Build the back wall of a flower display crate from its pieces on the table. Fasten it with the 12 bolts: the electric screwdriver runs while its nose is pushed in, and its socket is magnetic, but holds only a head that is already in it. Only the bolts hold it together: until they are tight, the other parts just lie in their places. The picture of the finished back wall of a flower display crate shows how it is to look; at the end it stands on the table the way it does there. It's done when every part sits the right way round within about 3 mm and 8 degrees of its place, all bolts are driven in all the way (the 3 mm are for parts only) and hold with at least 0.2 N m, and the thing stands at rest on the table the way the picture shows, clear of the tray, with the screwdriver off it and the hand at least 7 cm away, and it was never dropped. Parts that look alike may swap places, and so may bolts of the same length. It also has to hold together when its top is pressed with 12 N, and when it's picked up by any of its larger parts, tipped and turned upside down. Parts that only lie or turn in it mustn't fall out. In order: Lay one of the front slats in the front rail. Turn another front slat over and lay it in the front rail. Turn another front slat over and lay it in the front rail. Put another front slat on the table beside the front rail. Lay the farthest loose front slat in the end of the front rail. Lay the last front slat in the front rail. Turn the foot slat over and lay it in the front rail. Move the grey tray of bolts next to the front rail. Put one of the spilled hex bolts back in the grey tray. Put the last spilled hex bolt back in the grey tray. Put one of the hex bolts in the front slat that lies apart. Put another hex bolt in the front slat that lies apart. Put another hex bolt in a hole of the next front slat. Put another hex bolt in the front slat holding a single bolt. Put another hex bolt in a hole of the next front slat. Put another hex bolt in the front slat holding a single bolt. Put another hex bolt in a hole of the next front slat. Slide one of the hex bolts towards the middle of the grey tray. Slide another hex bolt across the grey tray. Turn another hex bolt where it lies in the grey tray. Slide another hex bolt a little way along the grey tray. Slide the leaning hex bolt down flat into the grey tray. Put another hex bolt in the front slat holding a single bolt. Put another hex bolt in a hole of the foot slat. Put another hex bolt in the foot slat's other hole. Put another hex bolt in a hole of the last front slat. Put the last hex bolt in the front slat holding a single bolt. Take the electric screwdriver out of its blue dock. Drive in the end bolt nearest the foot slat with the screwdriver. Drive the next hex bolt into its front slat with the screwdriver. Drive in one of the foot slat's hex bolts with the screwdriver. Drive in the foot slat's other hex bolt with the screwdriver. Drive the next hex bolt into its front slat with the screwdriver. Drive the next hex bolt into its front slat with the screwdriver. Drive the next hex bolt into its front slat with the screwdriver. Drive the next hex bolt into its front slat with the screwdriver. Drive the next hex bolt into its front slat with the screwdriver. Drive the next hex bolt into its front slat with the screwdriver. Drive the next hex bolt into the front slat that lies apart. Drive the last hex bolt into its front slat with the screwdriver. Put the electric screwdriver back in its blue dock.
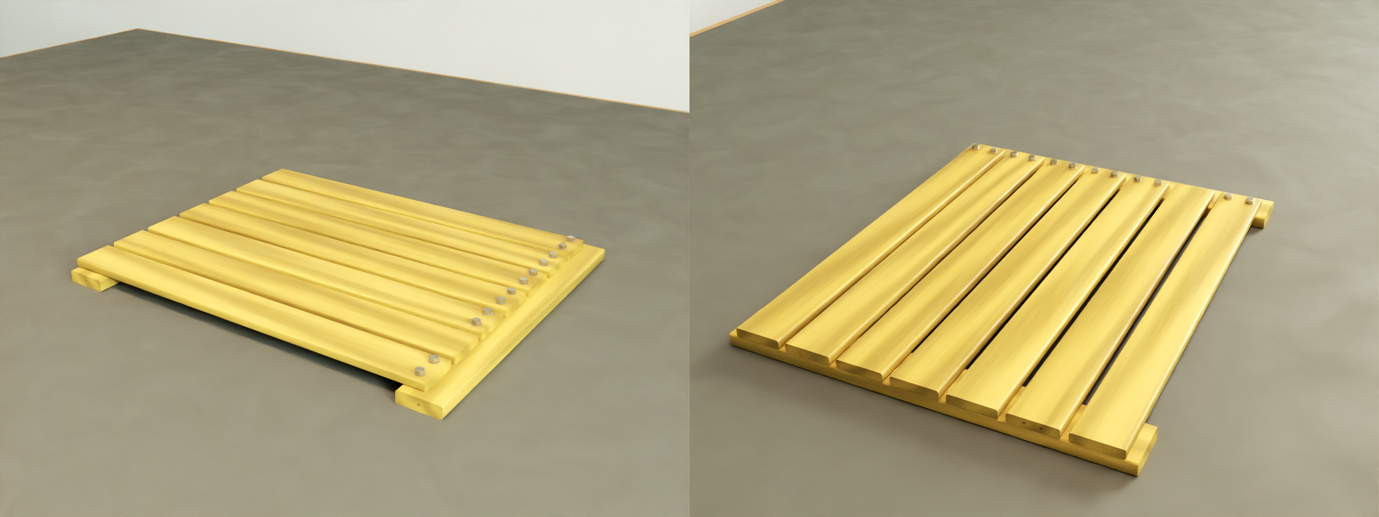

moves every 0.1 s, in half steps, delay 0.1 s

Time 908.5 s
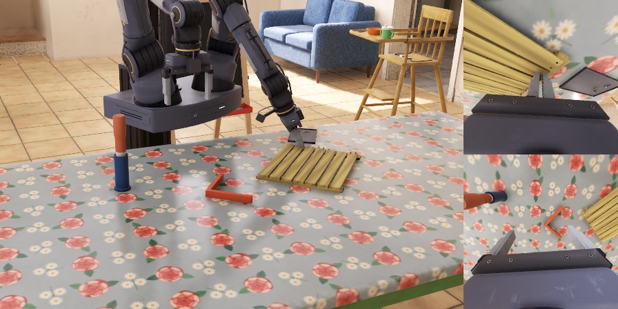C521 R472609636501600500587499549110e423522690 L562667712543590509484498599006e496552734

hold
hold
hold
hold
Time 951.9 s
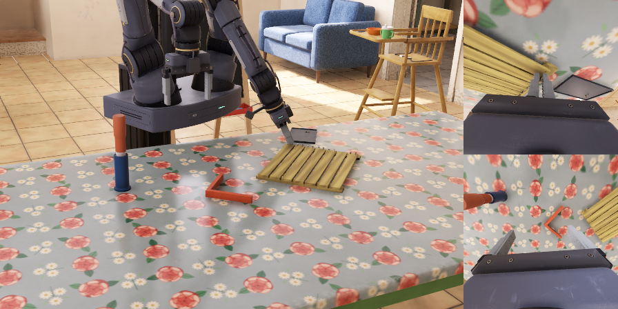C521 R472609636501600500587499549110e423522690 L553666715544590503487503599006e489548736

hold
hold
hold
hold
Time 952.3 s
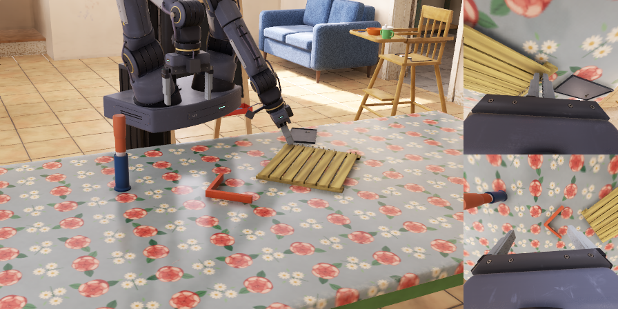C521 R472609636501600500587499549110e423522690 L554666715544590503487503599006e490548736

hold
hold
hold
hold
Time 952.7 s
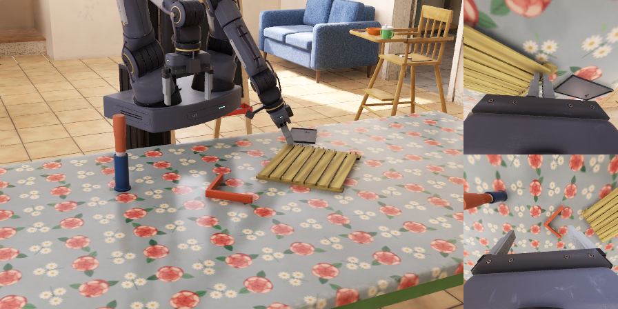C521 R472609636501600500587499549110e423522690 L554666715544590503487503599006e490548736

hold
hold
hold
hold
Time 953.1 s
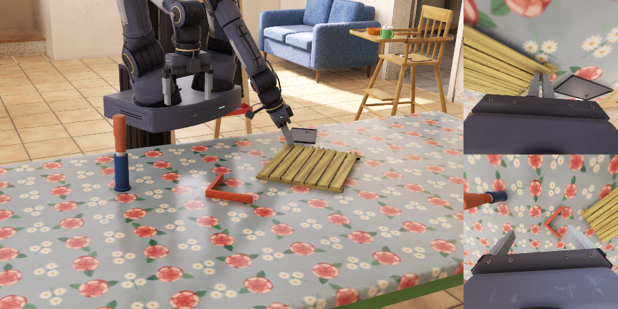C521 R472609636501600500587499549110e423522690 L554666715544590503487503599006e490548736

hold
hold
hold
hold
hold
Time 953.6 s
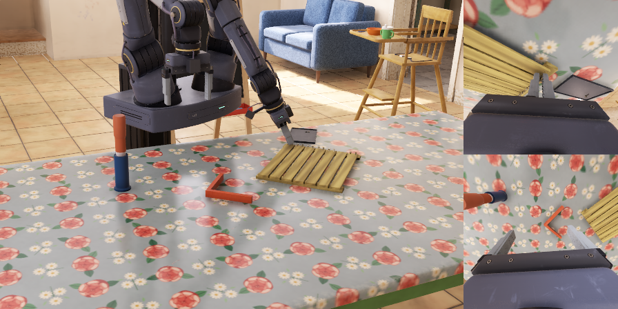C521 R472609636501600500587500549110e423522690 L554666715544590503487503599006e490548736

hold
hold
hold
hold
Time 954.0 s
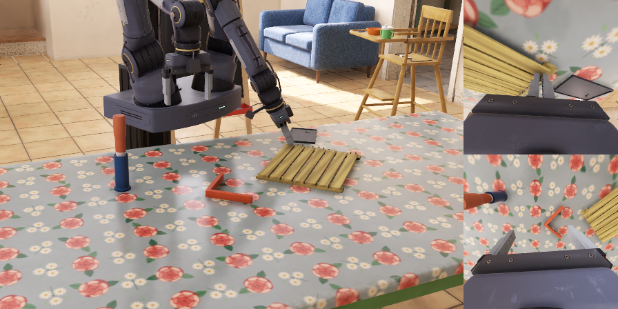C521 R472609636501600500587499549110e423522690 L554666715544590503487503599006e490548736

hold
hold
hold
hold
L500498503
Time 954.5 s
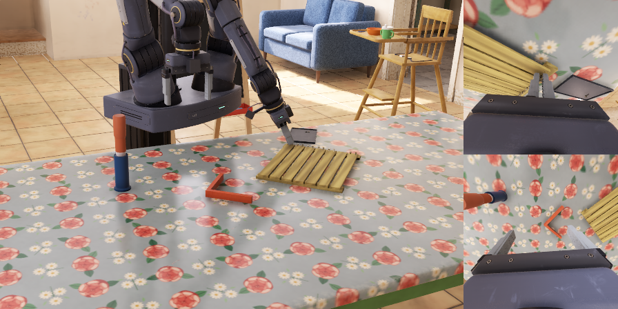C521 R472609636501600500587499549110e423522690 L554666715544590503487503599006e490548736

L500496503
L499496502
hold
L498498499
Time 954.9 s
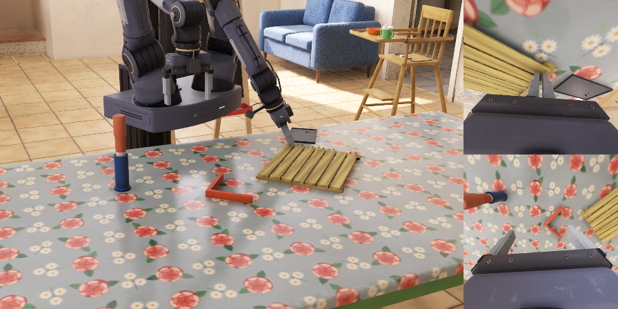C521 R473609636501600500587500549110e423522690 L553665715544590503487503599006e490548736

hold
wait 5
L499500504
L499502504
L499504504
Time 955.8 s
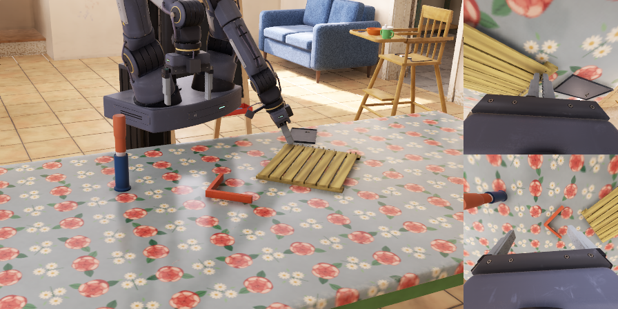C521 R472609636501600500587500549110e423522690 L553665715544590503487503599006e489548736

L500506503
L502506501
L502506501
L500506500
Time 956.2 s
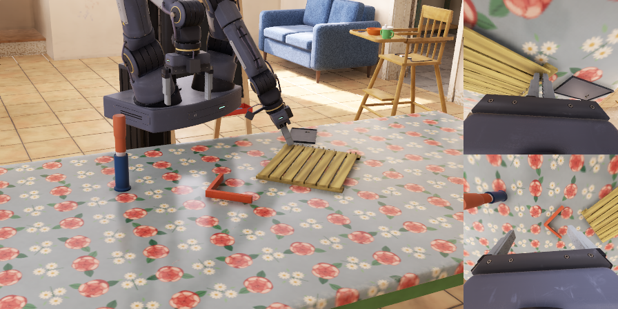C521 R472609636501600500587499549110e423522690 L553667715544590503487503599006e490549736

L500508500
L500500503
hold
hold
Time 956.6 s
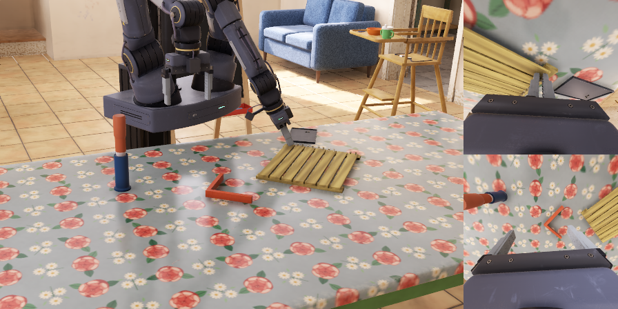C521 R472609636501600500587500549110e423522690 L553667715544590504487503599006e490549735

hold
hold
hold
hold
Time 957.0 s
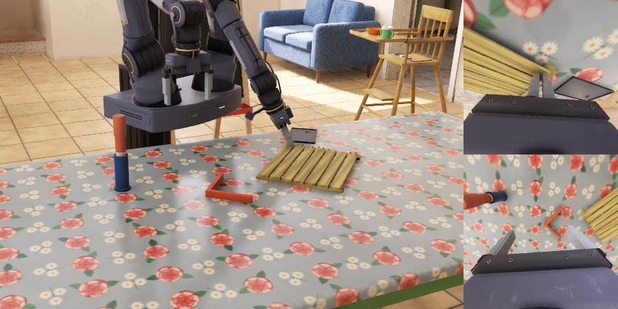C521 R472609636501600500587499549110e423522690 L553667715543590503487503599006e490549736

hold
hold
hold
hold
hold
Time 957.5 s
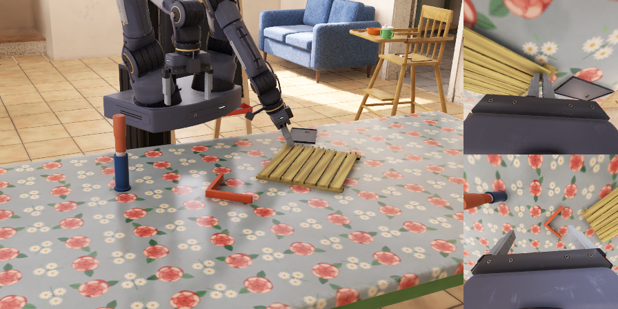C521 R472609636501600500587499549110e423522690 L553667715543590503487503599006e490549735

hold
hold
hold
hold
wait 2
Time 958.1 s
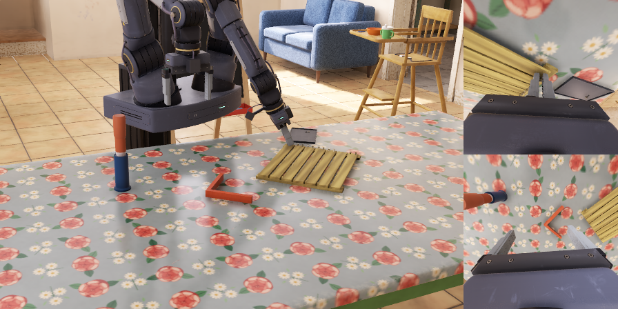C521 R472609636501600500587499549110e423522690 L553667715543590503487503599006e490549736

hold
hold
hold
hold
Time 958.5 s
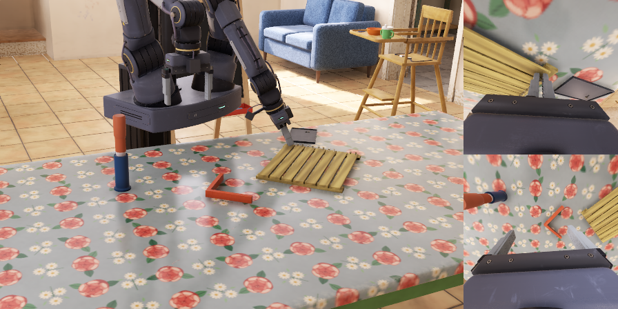C521 R472609636501600500587499549110e423522690 L553667715543590503487503599006e490549736

hold
hold
hold
hold
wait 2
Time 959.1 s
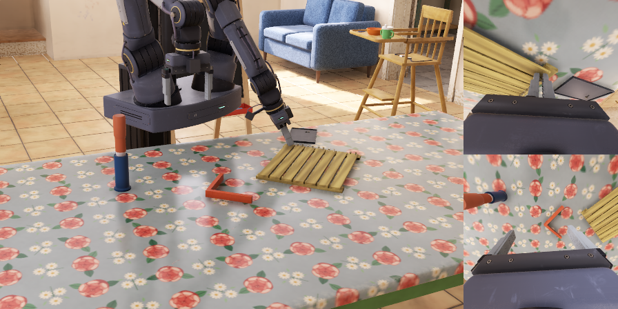C521 R472609636501600500587499549110e423522690 L553667715543590503487503599006e490549736

hold
hold
hold
hold
hold
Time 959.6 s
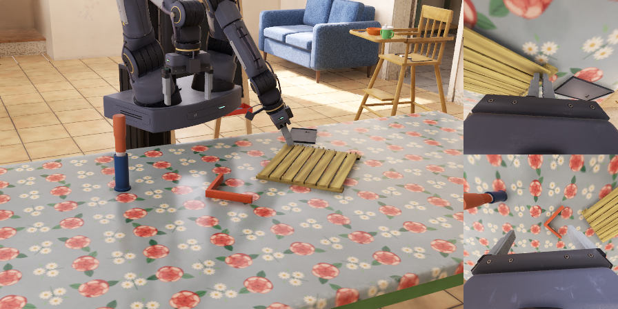C521 R472609636501600500587499549110e423522690 L553667715543590503487503599006e490549736

hold
hold
hold
hold
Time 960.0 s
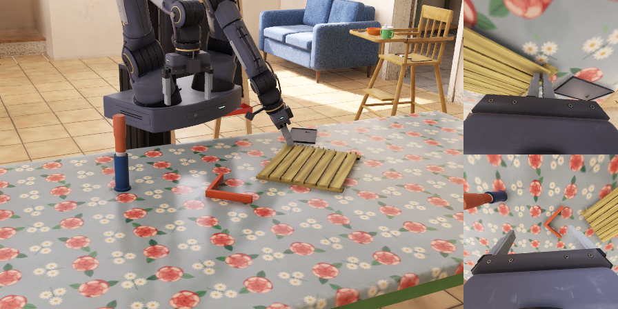C521 R472609636501600500587499549110e423522690 L553667715543590503487503599006e490549736

hold
hold
hold
hold
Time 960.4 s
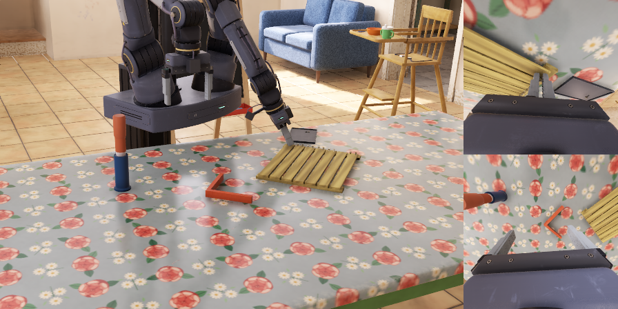C521 R472609636501600500587499549110e423522690 L553667715543590503487503599006e490549736

hold
hold
hold
hold
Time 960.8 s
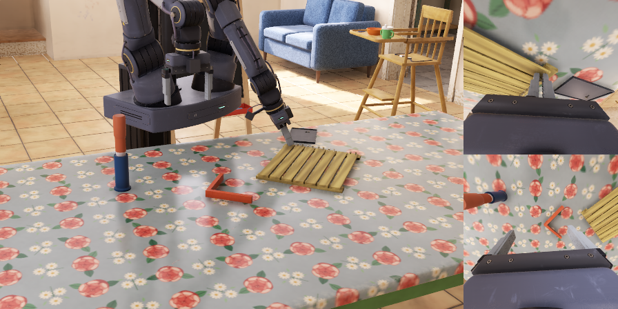C521 R472609636501600500587499549110e423522690 L553667715543590503487503599006e490549736

hold
hold
hold
hold
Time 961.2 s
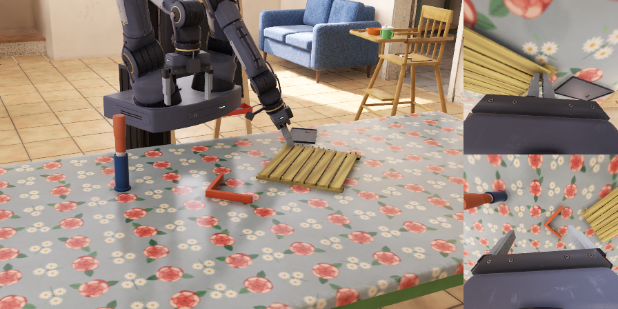C521 R472609636501600500587499549110e423522690 L553667715543590503487503599006e490549736

hold
hold
L499500502500500500515
L500500500500500500506
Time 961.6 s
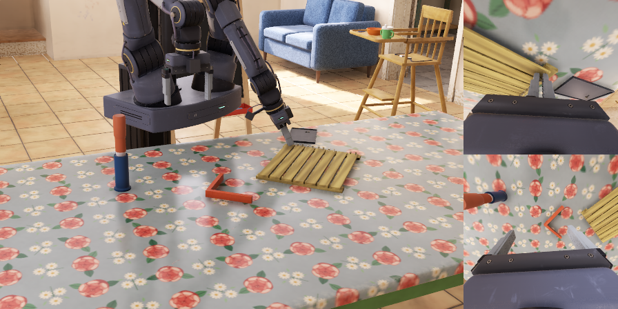C521 R472609636501600500587499549110e423522690 L553667715543590503487503599006e490549736

hold
L500500503
L498498506
L498492503
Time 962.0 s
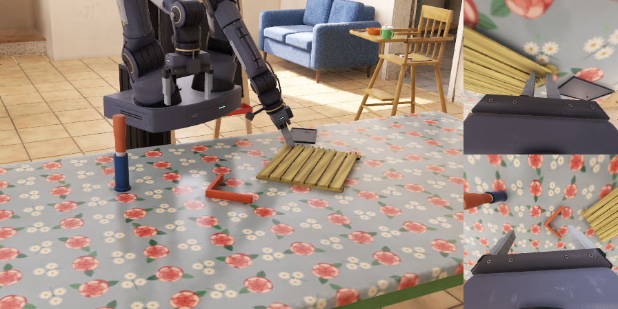C521 R472609636501600500587499549110e423522690 L554667715543590504487503599015e490549735

L496480502
L494470505499500502500
L493462510498500509504
L497458520499502519500
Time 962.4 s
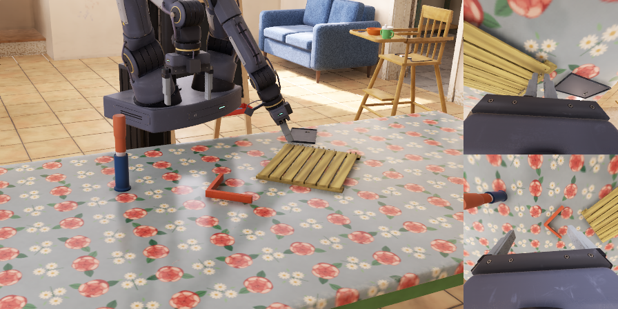C521 R472609636501600500587499549110e423522690 L552662715542591503487503599012e489546738

L507462535499504529500
L517468547496506542500
L527478557497508552500
L534488565496508559500e674486608
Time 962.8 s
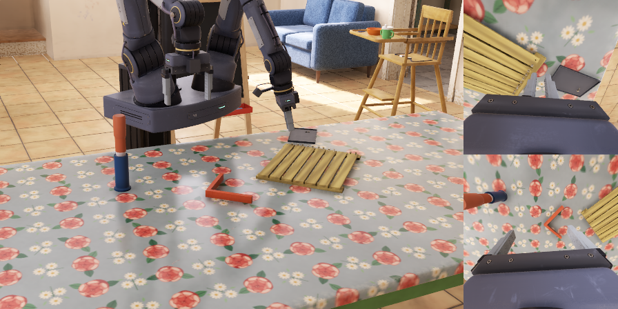C521 R472609636501600500587499549110e423522690 L554655723519598500489502599016e508533751

L535498570495510564500
L532500571496510566500
L534502575498510568500
L533510576499510569500
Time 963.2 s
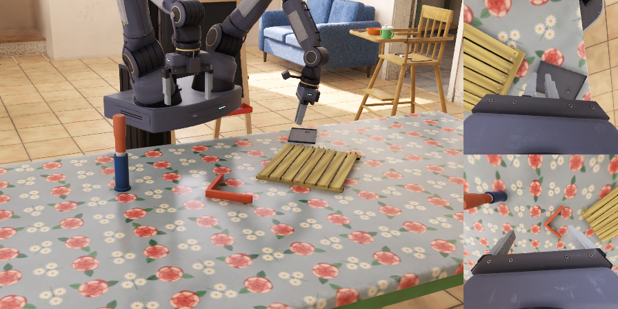C521 R473609636501600500587499549110e423522690 L562654737474596498496501600016e541534772

L533516576500510567500
L532522575502510566500
L529526568503510557500
L524532555503508547500
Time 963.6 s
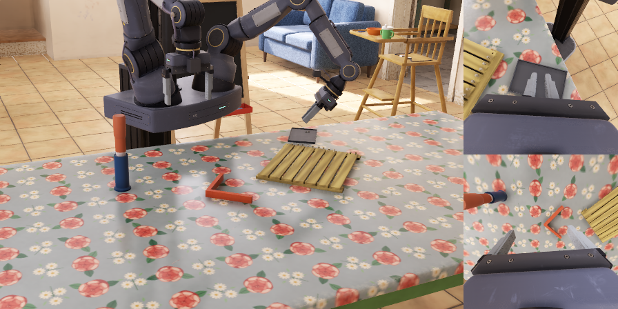C521 R473609636501600500587500549110e423522690 L569658752433574502503500600016e562552779

L519532539502506534500
L511526523503504520500
L505520511503502510500
L500514503500502503500
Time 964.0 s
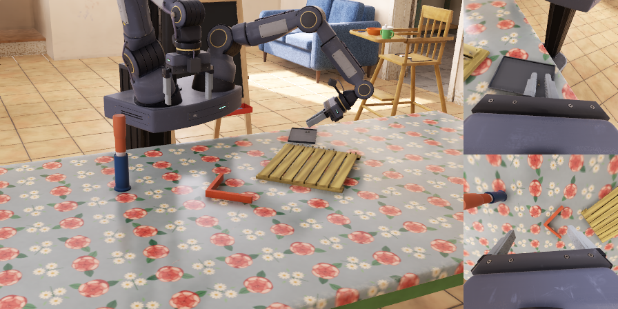C521 R473609636501600500587500549110e423522690 L573664759419558506507499600016e572572780

L497510500
hold
hold
hold
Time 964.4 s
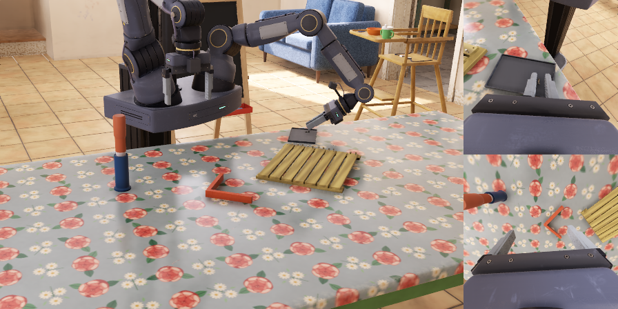C521 R473609636501600500587500549110e423522690 L572665759418557506507500600016e573575780

hold
hold
hold
hold
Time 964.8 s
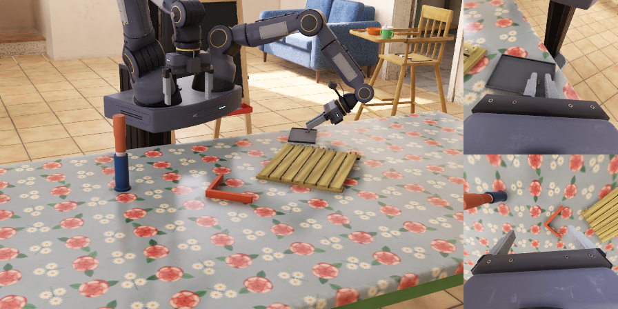C521 R473609636501600500587500549110e423522690 L572665759418557506507499600016e573574780

hold
hold
hold
hold
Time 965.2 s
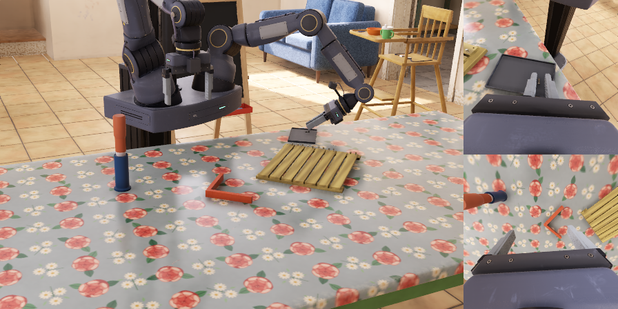C521 R473609636501600500587500549110e423522690 L572665759418557506507499600016e572574780

hold
hold
hold
hold
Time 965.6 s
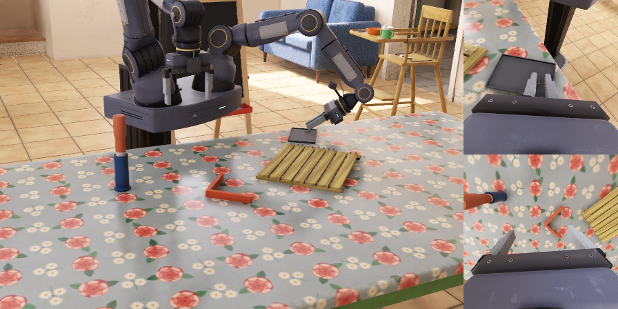C521 R473609636501600500587500549110e423522690 L572665759418557506507499600016e572574780

hold
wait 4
L500500500500500500497
L500502500
L498506499500500500507
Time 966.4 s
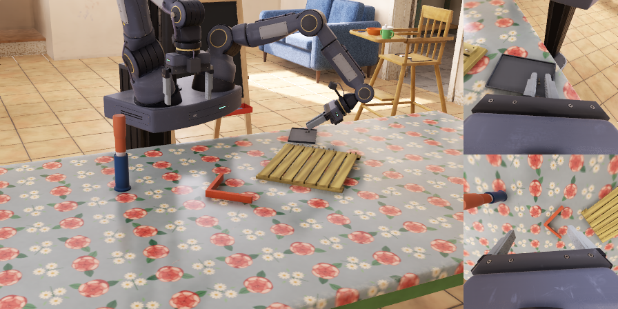C521 R473609636501600500587500549110e423522690 L573666759418557506507499600016e573575780

L498508499
L500510500
L502510501
L500510500
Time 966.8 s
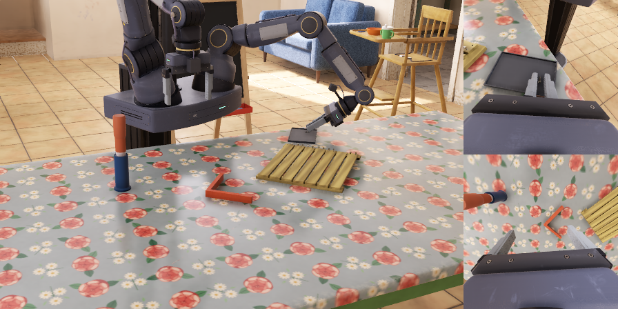C521 R473609636501600500587500549110e423522690 L573668759418557506507499600013e573576779

L498508499
L497504500
L499498502
hold
hold
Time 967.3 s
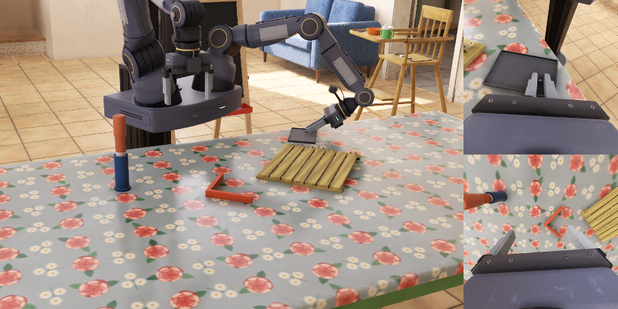C521 R473609636501600500587500549110e423522690 L573669759418557506507499600013e573578779

hold
hold
hold
hold
hold
L499500502500500500487
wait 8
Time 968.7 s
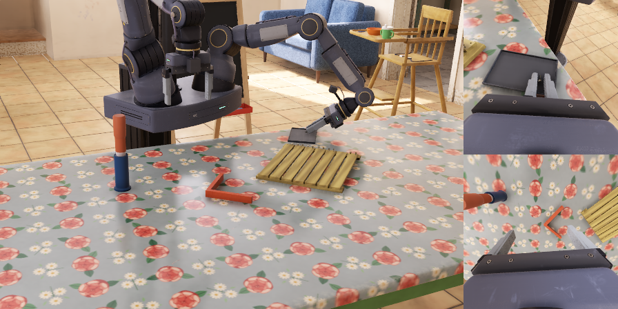C521 R473609636501600500587500549110e423522690 L573669759418557506507499600008e573578779

hold
L499498502
L497490500
L497484500
L499482502
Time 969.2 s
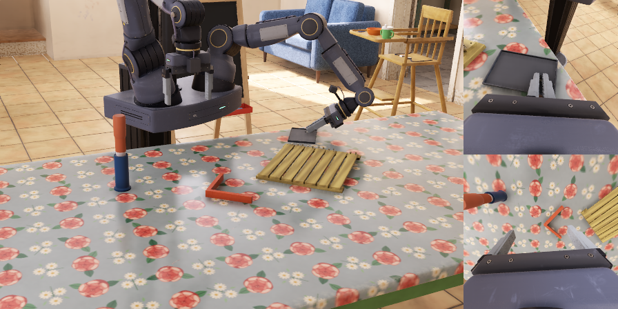C521 R473609636501600500587500549110e423522690 L573668759418557506507499600006e573577779

L499484502
hold
hold
hold
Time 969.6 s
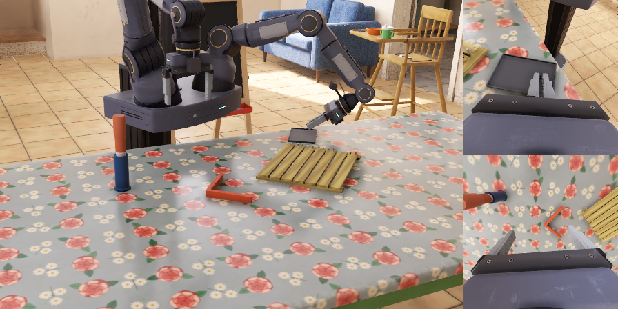C521 R473609636501600500587500549110e423522690 L573665759418557506507499600006e573575780

hold
hold
L499498502
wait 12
L498492499500500497500
L495486494500498493500
L489478482499496484500
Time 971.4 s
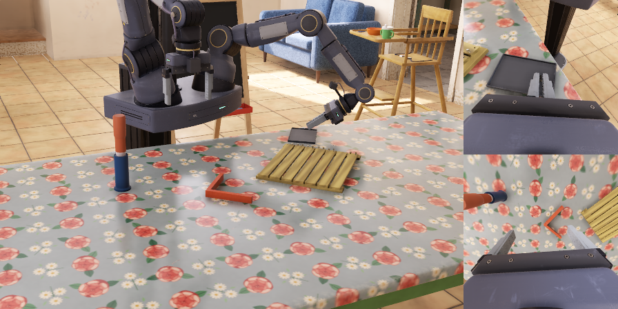C521 R473609636501600500587500549110e423522690 L573665759419558506507499600006e572574780

L481472471498496472500
L473470455498494456500
L466470445499492444500
L462474433499490437500
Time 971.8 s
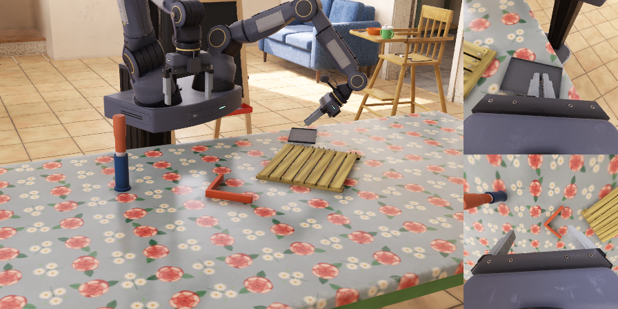C521 R473609636500600500587500549110e423522690 L569660753431572503504499600006e566559779

L465478430500490433500
L463486428501490431500
L462492430504490431500
L462500430504490431500
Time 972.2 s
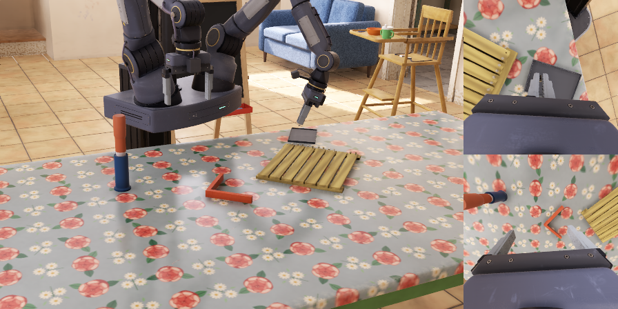C521 R473609636500600500587500549110e423522690 L562656738472596500496499600006e546537773

L464504431505490432500e345486396
L466510435506492435500
L471514444504492444500
L476516455503494455500
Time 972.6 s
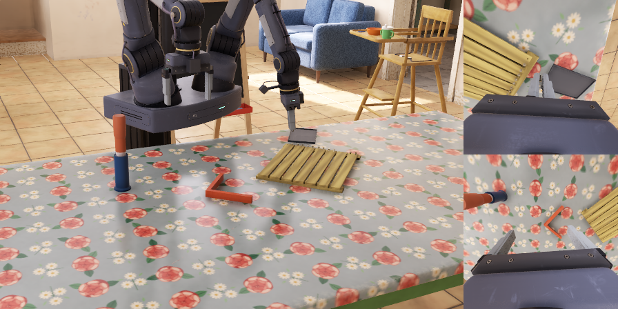C521 R472609636500600500587500549110e423522690 L554657724519598504489498599006e515533753

L481520469504496468500
L489522485503498482500
L495522494500498493500
L497516500
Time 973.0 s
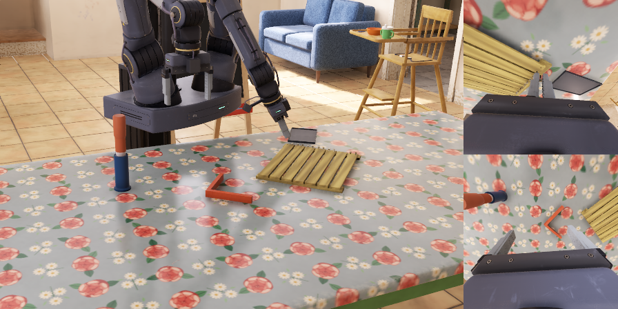C521 R472609636501600500587500549110e423522690 L550661717542590508485499599006e489544740

L498510503
hold
L499500502
hold
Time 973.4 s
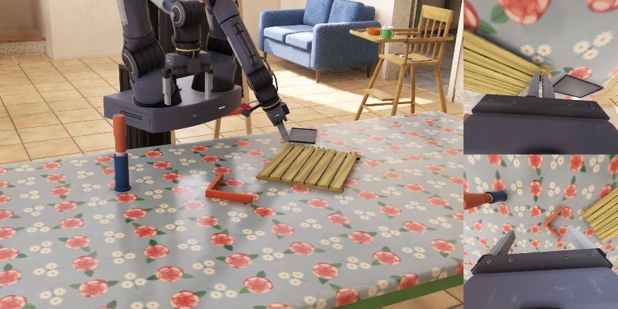C521 R473609636501600500587500549110e423522690 L550664717543590508484499599006e489546738

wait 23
L500500503
L498504503
L495506504
hold
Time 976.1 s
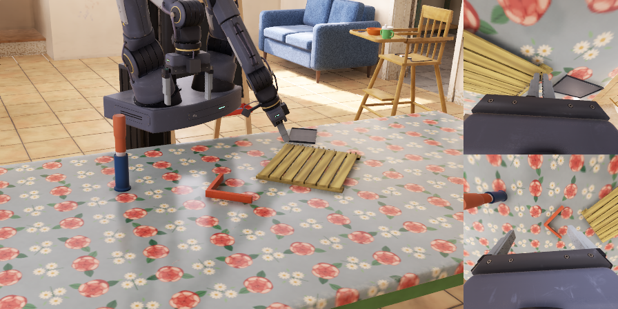C521 R472609636501600500587500549110e423522690 L550664716543590508484499599006e489546738

L499502502
L500500503
hold
hold
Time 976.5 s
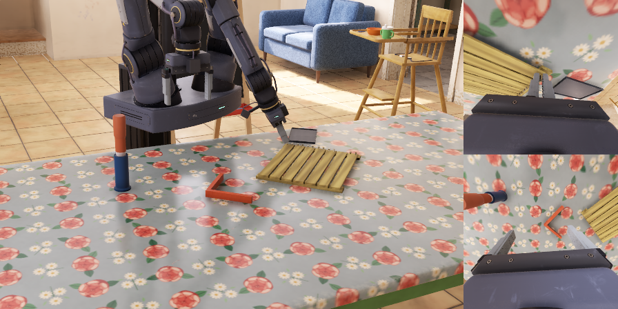C521 R472609636501600500587500549110e423522690 L549665717543590508484499599006e488547737

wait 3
L500502503
L500506503
L500508503
L500506503
L500506503
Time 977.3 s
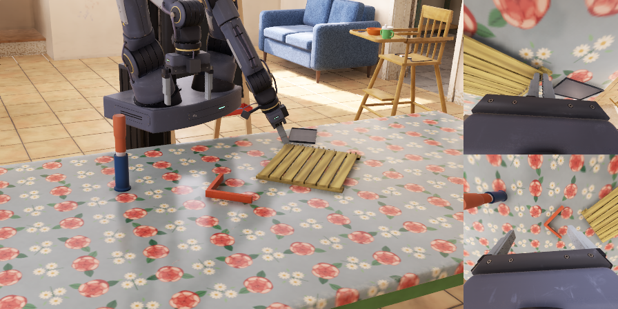C521 R472609636501600500587500549110e423522690 L550666717543590508484499599006e488548737

L499506502
L499506502
L499508502
hold
